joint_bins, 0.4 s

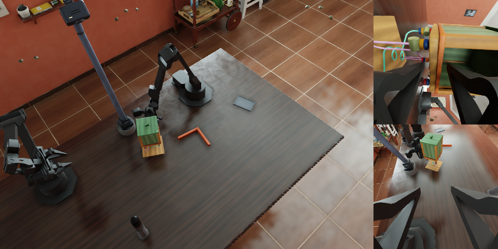R joints -13 -44 122 51 105 -87, 192 -344 313, 3 76 -65, 100 -5 0, 50. L joints 100 23 137 59 -79 72, 161 62 100, 73 -68 0, -1 -1 100, 36. Camera 941 -272 1317, -46 34 -82, 63 77 -3

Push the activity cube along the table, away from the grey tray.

128 128 128 128 128 128 195 128 129 127 126 129 128 139
